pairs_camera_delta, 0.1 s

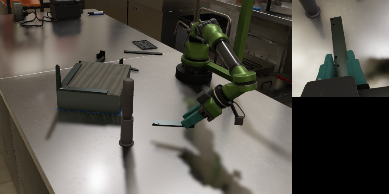R 130 72 1040, -67 53 52, 25 -50 83, 25. Camera 604, 5 -89 -44

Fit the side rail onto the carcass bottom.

position x=-15 y=-43 z=+2 rotation rx=+2.7 ry=+5.6 rz=-6.3 grip=-25
